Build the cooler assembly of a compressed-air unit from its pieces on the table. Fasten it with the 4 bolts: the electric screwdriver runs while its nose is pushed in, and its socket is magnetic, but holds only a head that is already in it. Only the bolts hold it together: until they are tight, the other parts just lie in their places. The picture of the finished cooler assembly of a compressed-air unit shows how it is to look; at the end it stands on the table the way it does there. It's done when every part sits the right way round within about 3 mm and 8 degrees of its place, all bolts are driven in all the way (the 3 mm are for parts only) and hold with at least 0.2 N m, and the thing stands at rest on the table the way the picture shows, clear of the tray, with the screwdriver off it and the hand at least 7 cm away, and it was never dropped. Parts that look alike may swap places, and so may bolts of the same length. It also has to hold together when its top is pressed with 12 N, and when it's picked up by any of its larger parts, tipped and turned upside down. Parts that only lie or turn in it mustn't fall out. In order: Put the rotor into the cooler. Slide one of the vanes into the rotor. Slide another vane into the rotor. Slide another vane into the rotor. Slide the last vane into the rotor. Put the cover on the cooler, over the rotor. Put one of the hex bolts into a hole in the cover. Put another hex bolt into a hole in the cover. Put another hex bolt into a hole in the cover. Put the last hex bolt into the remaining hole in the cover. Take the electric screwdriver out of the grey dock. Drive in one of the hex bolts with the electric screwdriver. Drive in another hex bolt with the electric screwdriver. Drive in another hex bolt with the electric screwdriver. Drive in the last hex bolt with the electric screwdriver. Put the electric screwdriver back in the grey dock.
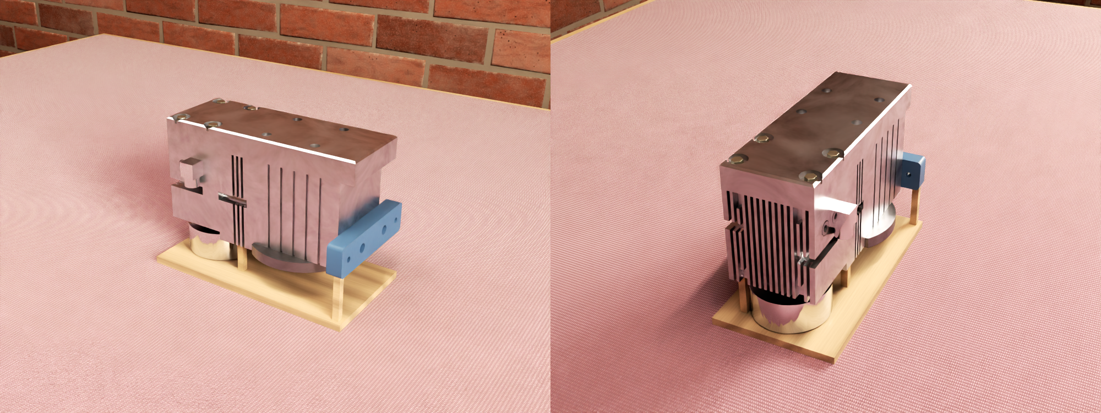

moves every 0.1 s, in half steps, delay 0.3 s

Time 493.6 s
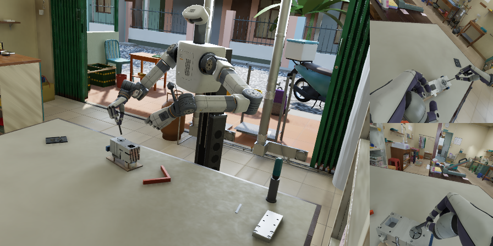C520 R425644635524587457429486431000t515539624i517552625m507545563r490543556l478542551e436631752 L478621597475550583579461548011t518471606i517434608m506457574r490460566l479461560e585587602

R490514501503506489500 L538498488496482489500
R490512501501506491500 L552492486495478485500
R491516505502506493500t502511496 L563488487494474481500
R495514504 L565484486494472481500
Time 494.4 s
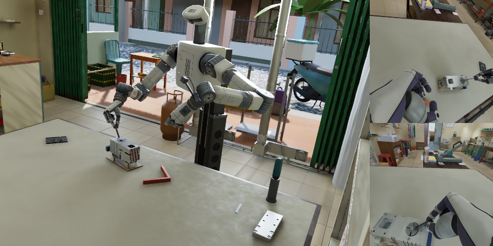C520 R422649636531585457422497438000t515539624i517552625m507545562r490543556l478542551e437632752 L495618592463561571554452569011t518471606i517434608m506457574r490460566l479461560e597594612

L545492490495480485500
L531494493496486489500
L519496494498490492500
R500502500
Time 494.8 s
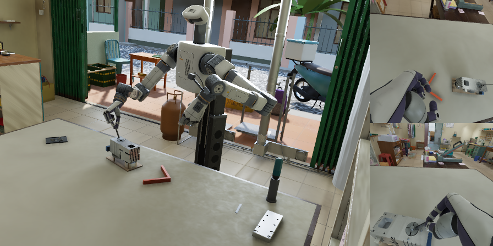C520 R422650636531585457422497438000t515539624i517552625m507545562r490543556l478542551e438632752 L506616588459569560532450580011t518471606i517434608m506457574r490460566l479461560e603598618

L502500499
hold
hold
hold
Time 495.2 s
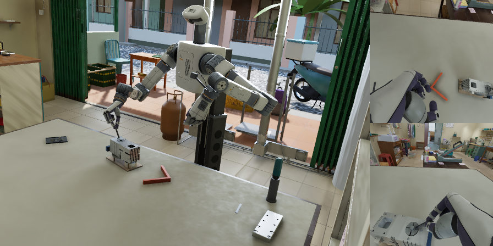C520 R422650636531585457422497438000t515539624i517552625m507545562r490543556l478542551e438632752 L510615587459572556525449583011t518471606i517434608m506457574r490460566l479461560e604599620

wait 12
Rt503511496
hold
hold
hold
hold
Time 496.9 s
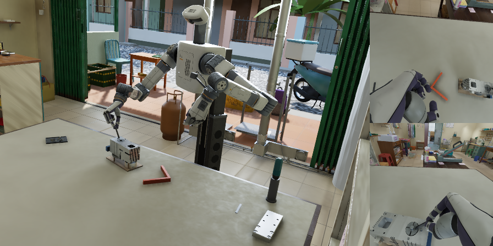C520 R422650636531585457422497438000t516539624i517552625m507545562r490543556l478542551e438632752 L510615587459572556525449583011t518471606i517434608m506457574r490460566l479461560e604599620

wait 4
Ri502489495
hold
Rt502511497
hold
hold
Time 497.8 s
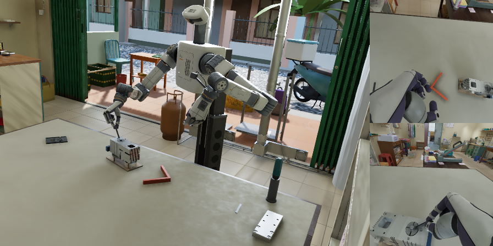C520 R422650636531585457422497438000t516539624i517551625m507545562r490543556l478542551e438632752 L510615587459572556525449583011t518471606i517434608m506457574r490460566l479461560e604599620

hold
hold
hold
hold
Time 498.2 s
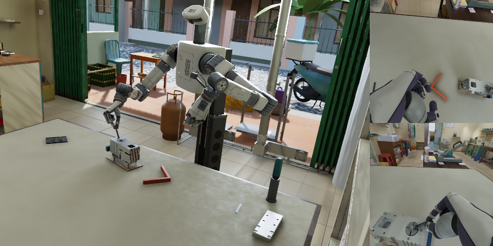C520 R422650636531585457422497438000t516539625i517551625m507545562r490543556l478542551e438632752 L510615587459572556525449583011t518471606i517434608m506457574r490460566l479461560e604599620

Rt502511496
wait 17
Ri501489496
hold
hold
hold
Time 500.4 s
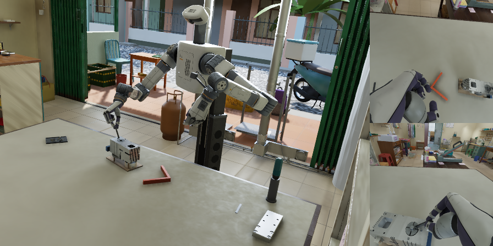C520 R422650636531585457422497438000t516539624i517552625m507545562r490543556l478542551e438632752 L510615587459572556525449583011t518471606i517434608m506457574r490460566l479461560e604599620

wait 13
Rt501511496
hold
R502502499
R503504503
R503506503
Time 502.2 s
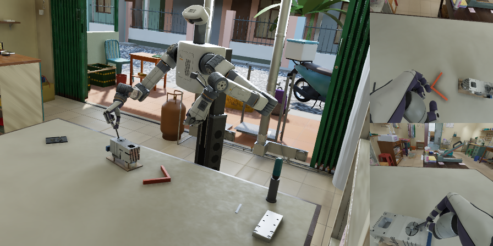C520 R422650636531585457422497438000t515539624i517552625m507545562r490543556l478542551e438632752 L510615587459572556525449583011t518471606i517434608m506457574r490460566l479461560e604599620

R501506504e498498507
R501506502
R500506500
R500508500
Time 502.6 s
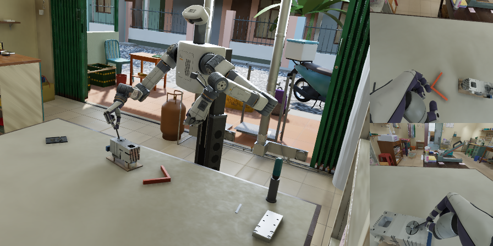C520 R422651636531585457422497438000t515539624i517552625m507545562r490543556l478542551e438633752 L510615587459572556525449583011t518471606i517434608m506457574r490460566l479461560e604599620

hold
R500506500
hold
Rt502511497
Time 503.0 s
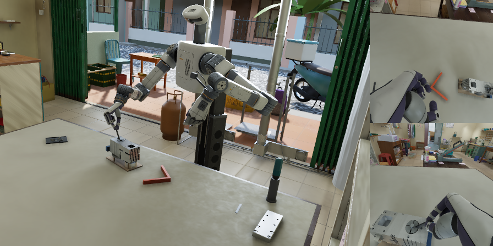C520 R422652636531585457422496438000t515539624i517552625m507545562r490543556l478542551e438632753 L510615587459572556525449583011t518471606i517434608m506457574r490460566l479461560e604598620

hold
hold
hold
hold
hold
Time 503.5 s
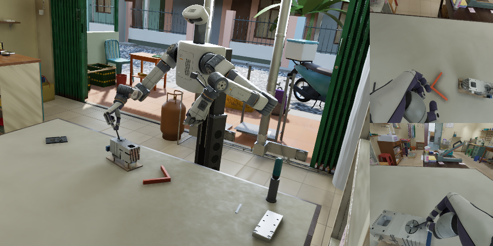C520 R422652637531585457422496438000t515539625i517552625m507545562r490543556l478542551e438633753 L510615587459572556525449583011t518471606i517434608m506457574r490460566l479461560e604598620

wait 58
Rt503511496
hold
hold
Rt502511496
hold
hold
hold
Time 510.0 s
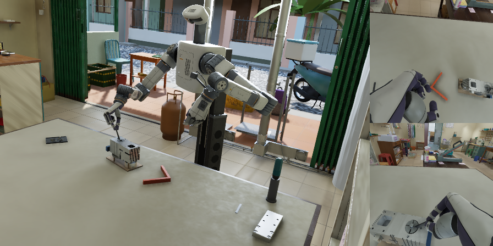C520 R422652637531585457422496438000t516539624i517552625m507545562r490543556l478542551e438633753 L510615587459572556525449583011t518471606i517434608m506457574r490460566l479461560e604598620

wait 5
R505504494504500501500
R506502492510500505500
R509502489515500508500
R509502487517500509500
R510502486519500513500
R512502486520500517500
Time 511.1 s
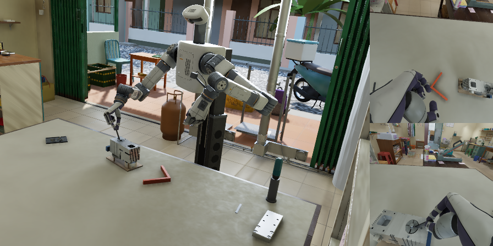C520 R422651636528587460422497438000t515539624i517552625m507545562r490543556l478542551e437631750 L510615588459572556525449583011t518471606i517434608m506457574r490460566l479461560e604598620

R513502488520500517500
R513504488518500518500t502510497
R512506490518500518500
R513506488518500518500
